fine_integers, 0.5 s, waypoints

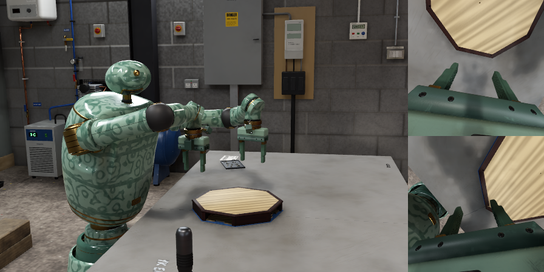R 382 81 902, 0 0 -100, 100 0 0, 60. L 555 239 919, 0 -1 -100, -100 1 0, 75. Base. Camera 1272 -1475 1373, -47 86 -19, 88 47 -2
38231,8124,90190,22249,22150,74,6037,55520,23901,91949,22110,-22234,76,7453,0,0,0

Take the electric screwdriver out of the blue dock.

38198,8024,91404,22257,22145,18,6037,55541,23895,91936,22124,-22228,65,7453,-1,-7,-1
